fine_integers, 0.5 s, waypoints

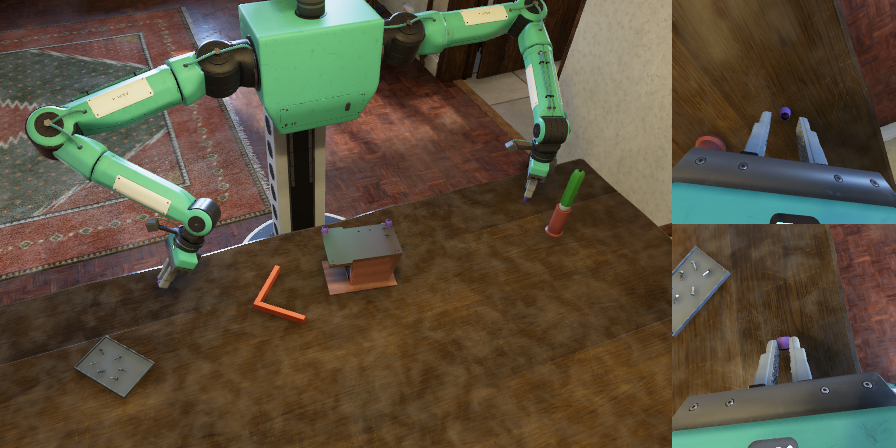R 376 -496 51, 3 -58 -81, -100 0 -4, 14. L 389 561 47, 0 -1 -100, -77 63 0, 32. Camera 1303 -425 1096, -65 27 -71, 36 93 2
37567,-49574,5095,18640,-18966,6348,1419,38925,56114,4653,13400,-28346,85,3248

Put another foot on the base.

42803,-36028,11688,21344,-23870,2041,965,38912,56100,4666,13393,-28350,87,3248
